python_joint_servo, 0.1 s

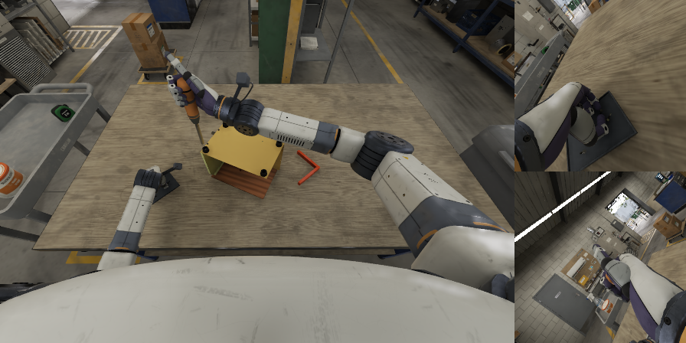R joints 64 13 -79 88 49 10 103, 510 230 450, -37 91 16, 92 35 16, 0, tips 67 94 79, 21 37 74, 5 32 68, -11 29 65, -28 41 73. L joints 1 22 -1 89 -5 -59 45, 514 411 -1, 4 3 -100, -80 -60 -5, 2, tips 18 -35 106, 18 -60 108, 6 -44 74, -10 -41 66, -21 -39 60. Torso joints 782. Base. Head 0 58. Camera 119 -1 719, 53 0 -85, 0 -100 0
right.servo_j([1.115, 0.219, -1.383, 1.535, 0.859, 0.173, 1.804])
right.gripper.move(0.000)
right.move_thumb(0.067, 0.094, 0.079)
right.move_index(0.021, 0.037, 0.074)
right.move_middle(0.005, 0.032, 0.068)
right.move_ring(-0.011, 0.029, 0.065)
right.move_little(-0.028, 0.041, 0.073)
left.servo_j([0.017, 0.382, -0.019, 1.556, -0.085, -1.034, 0.779])
left.gripper.move(0.002)
left.move_thumb(0.018, -0.035, 0.106)
left.move_index(0.018, -0.060, 0.108)
left.move_middle(0.006, -0.044, 0.074)
left.move_ring(-0.010, -0.041, 0.066)
left.move_little(-0.021, -0.039, 0.060)
torso.move(0.782)
base.move(0.000, 0.000, 0.000)
head.move(-0.001, 1.011)

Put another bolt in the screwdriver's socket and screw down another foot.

right.servo_j([1.118, 0.220, -1.382, 1.538, 0.858, 0.166, 1.803])
right.move_thumb(0.064, 0.096, 0.080)
right.move_index(0.022, 0.037, 0.069)
right.move_middle(0.005, 0.036, 0.061)
right.move_ring(-0.012, 0.033, 0.060)
right.move_little(-0.028, 0.042, 0.071)
left.servo_j([0.017, 0.382, -0.020, 1.551, -0.083, -1.034, 0.779])
left.gripper.move(0.000)
left.move_thumb(0.018, -0.039, 0.104)
left.move_index(0.019, -0.054, 0.106)
left.move_middle(0.006, -0.044, 0.071)
left.move_ring(-0.010, -0.040, 0.063)
left.move_little(-0.020, -0.039, 0.057)
